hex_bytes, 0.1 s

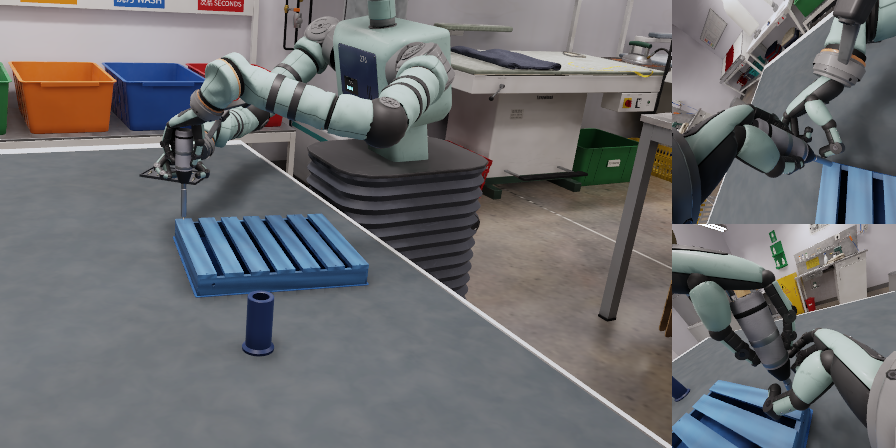R -258 441 1383, 35 41 -84, -92 0 -38, 28, tips 12 11 91, 13 68 91, 5 37 62. L -262 403 1386, -3 100 0, 92 3 -38, 26, tips 13 -18 104, 20 -56 105, 6 -56 105. Base. Camera 567, 3 35 94, 100 -9 0

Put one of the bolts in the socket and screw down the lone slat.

80180080F800800800A4E800800800800800800800800800800800800800800800DD4800800800800800800800800800800800800
